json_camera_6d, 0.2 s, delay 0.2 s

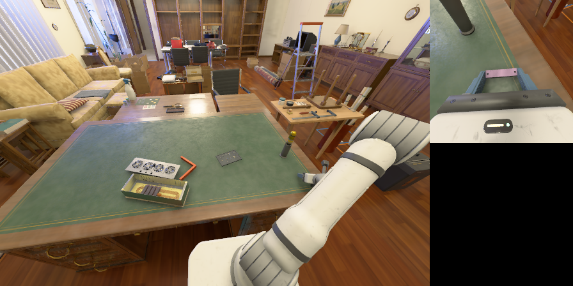R 530 192 828, 12 7 99, 98 12 -13, 70. Base. Camera 709, 0 -75 -66
{"arm": {"position": [0.530, 0.192, 0.828], "rotation": [0.125, -0.991, 0.050, 0.985, 0.117, -0.130], "gripper": 0.070}, "base": [0.000, 0.000, 0.000]}

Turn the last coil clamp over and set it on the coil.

{"arm": {"position": [0.522, 0.172, 0.820], "rotation": [0.119, -0.992, 0.037, 0.989, 0.115, -0.097], "gripper": 0.064}, "base": [0.000, 0.000, 0.000]}
